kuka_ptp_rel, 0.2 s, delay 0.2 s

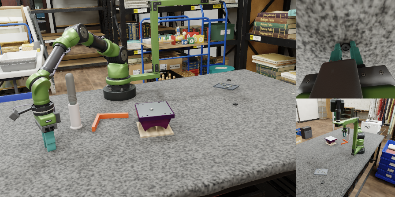R joints 46 60 16 60 -36 74 -157, 441 -352 12, 0 0 -100, 97 26 0, 24. Camera 1345 -289 467, -89 29 -34, 33 94 -4

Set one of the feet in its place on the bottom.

PTP_REL {A1 0.00, A2 -0.30, A3 0.00, A4 -0.02, A5 -0.04, A6 0.36, A7 -0.15}
GRIP(20.4)
